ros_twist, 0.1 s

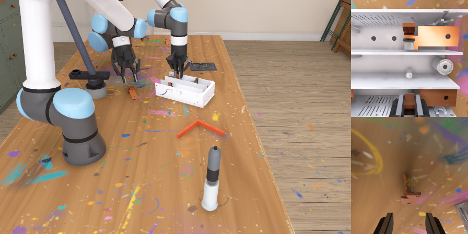R 167 2 844, 21 -40 -89, 88 47 0, 42. L 396 62 844, 0 -1 -100, -89 45 0, 12. Camera 396 -1185 1437, -1 83 -56, 100 1 0

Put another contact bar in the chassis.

right_twist: {linear: {x: 0.000, y: 0.000, z: 0.000}, angular: {x: 0.00, y: 0.00, z: 0.00}}
right_gripper: {position: 0.042}
left_twist: {linear: {x: 0.000, y: 0.000, z: -0.010}, angular: {x: 0.00, y: 0.00, z: 0.00}}
left_gripper: {position: 0.000}
